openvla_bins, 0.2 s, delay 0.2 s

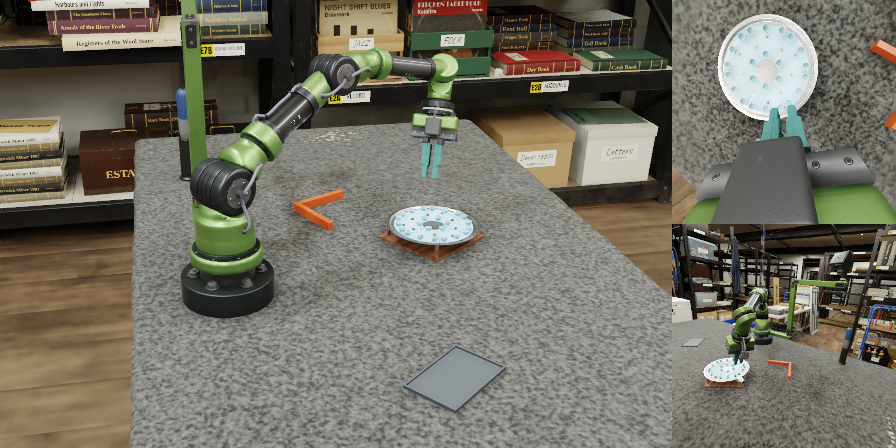R 201 -109 1768, -11 99 5, -96 -12 23, 12. Camera 1534, 1 -90 -43

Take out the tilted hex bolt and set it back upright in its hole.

134 147 128 129 150 138 32
